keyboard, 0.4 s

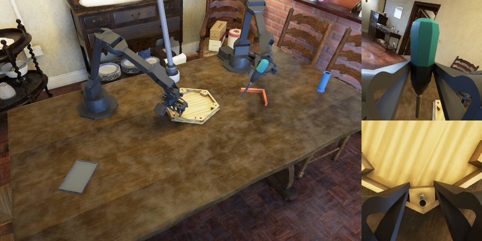R -19 831 1011, 17 96 21, 76 0 -65, 39. L 348 600 1019, -42 -3 -91, -84 -36 41, 34. Camera 1619, 0 66 75, 100 0 0

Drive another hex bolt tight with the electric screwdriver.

R> f1 z15 L> r1 x10
